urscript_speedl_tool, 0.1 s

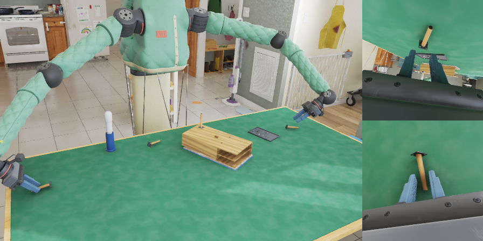R -555 749 976, 62 74 25, 38 0 -93, 26. L 690 706 1600, -76 64 -8, 11 0 -99, 30. Base. Camera 766, 1 42 91, 100 -2 0

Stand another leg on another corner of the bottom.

speedl(in_tool([-0.005, -0.003, -0.001, 0.00, 0.00, 0.00]), a=5) # right
rq_move(255) # right
speedl(in_tool([-0.004, -0.007, 0.001, 0.00, 0.00, 0.00]), a=5) # left
rq_move(186) # left
set_base([0.000, 0.000, 0.00])
